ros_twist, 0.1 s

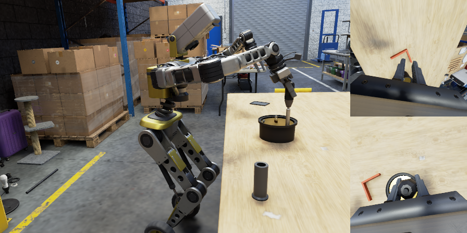R 592 -65 219, 45 16 -88, 34 -94 0, 34. L 407 299 275, 43 0 -90, 90 0 43, 19. Base. Camera 649 -1258 467, -44 85 -28, 89 45 -6

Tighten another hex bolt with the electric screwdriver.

right_twist: {linear: {x: 0.000, y: -0.002, z: 0.035}, angular: {x: 0.00, y: 0.00, z: 0.00}}
right_gripper: {position: 0.024}
left_twist: {linear: {x: 0.000, y: 0.000, z: 0.000}, angular: {x: 0.00, y: 0.00, z: 0.00}}
left_gripper: {position: 0.019}
cmd_vel: {linear: {x: 0.000, y: 0.000}, angular: {z: 0.00}}
